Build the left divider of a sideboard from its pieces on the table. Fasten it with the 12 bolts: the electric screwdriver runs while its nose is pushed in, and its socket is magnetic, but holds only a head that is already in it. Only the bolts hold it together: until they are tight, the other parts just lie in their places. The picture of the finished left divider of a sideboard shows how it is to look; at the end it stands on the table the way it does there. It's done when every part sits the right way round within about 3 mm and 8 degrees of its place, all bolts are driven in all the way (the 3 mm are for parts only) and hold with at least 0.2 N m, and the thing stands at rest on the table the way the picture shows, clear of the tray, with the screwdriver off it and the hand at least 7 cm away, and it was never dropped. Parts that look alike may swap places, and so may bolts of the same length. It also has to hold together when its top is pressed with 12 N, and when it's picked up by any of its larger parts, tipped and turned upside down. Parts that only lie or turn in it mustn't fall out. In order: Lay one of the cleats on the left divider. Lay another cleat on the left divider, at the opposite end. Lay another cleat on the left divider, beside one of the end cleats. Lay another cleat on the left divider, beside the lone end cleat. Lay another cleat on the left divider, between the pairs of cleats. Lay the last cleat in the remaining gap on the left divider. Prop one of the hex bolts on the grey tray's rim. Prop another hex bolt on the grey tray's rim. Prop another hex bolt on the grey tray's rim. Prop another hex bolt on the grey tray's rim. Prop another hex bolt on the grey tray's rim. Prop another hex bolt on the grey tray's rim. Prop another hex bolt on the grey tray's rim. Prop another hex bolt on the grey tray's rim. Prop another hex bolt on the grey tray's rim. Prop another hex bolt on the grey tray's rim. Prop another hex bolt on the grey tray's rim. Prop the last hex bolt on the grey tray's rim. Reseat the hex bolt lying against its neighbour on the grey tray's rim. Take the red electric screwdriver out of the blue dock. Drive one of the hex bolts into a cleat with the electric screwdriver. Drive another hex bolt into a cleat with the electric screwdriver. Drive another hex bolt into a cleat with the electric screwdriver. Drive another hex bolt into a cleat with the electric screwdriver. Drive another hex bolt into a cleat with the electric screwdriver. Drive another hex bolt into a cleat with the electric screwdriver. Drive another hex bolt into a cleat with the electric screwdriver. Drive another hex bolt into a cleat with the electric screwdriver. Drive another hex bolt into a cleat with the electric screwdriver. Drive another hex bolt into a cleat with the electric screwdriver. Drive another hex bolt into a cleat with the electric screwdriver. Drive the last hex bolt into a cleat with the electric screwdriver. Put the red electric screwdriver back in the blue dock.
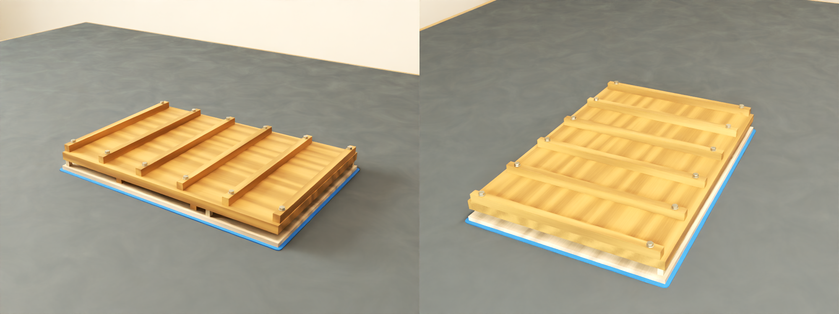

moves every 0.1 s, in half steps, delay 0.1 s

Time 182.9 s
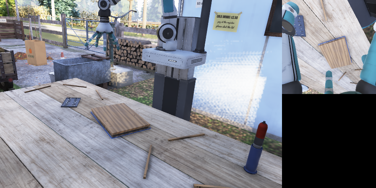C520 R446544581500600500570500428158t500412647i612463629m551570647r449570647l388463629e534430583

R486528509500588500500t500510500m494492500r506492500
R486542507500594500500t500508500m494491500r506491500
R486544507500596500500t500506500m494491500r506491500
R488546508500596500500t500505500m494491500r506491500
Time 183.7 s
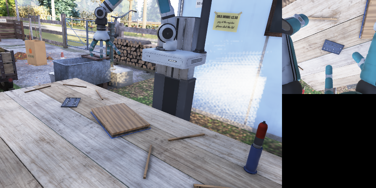C520 R441557583500600500454500411115t500431647i612463629m538551647r462551647l388463629e520433584

R486540509500594500500t500508500m493491500r507491500
R487542511500596500500t500508499m493491499r507491499
R487542511501596502500t500508500m497496500r503496500
R486544509501596502500t500509500m497496499r503496499
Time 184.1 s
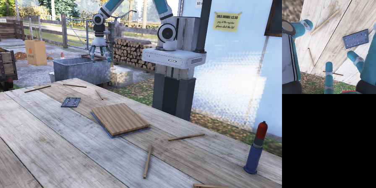C520 R437568586500600500404500473088t500442647i612463629m529540647r471540647l388463629e511436584

R486546509500596500500t500510500m498497499r502497499
R486546509500596500500t500510499
R484544510501594502500t500506499i499501501m496495499r504495499l501501501
R486544509501594502500t500512497i496502504m493489497r507489497l504502504
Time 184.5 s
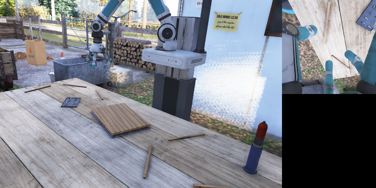C520 R433579588500600500411500545074t500453646i612463629m526536646r474536646l388463629e501441585

R486544509501596502500t500502500i498501502m501500500r499500500l502501502
R486542509501596502500i501499499m502503500r498503500l499499499
R488542508498596501500t500496501
R488542508498596501500
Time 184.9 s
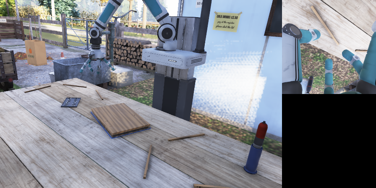C520 R430589590500600500463500593064t500459646i610464631m524532645r476532645l390464631e493446586

R488544508500596500500
R488544508503594501500
R488544508501594502500
R487544506501596502500
